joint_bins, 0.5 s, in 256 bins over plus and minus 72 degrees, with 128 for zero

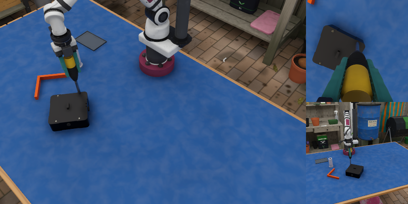R joints 14 25 98 -14 69 -109, 395 -80 184, 1 7 -100, -96 28 1, 36. Camera 776 697 961, -47 -44 -77, -68 73 0

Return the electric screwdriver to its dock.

127 127 126 126 131 122 0
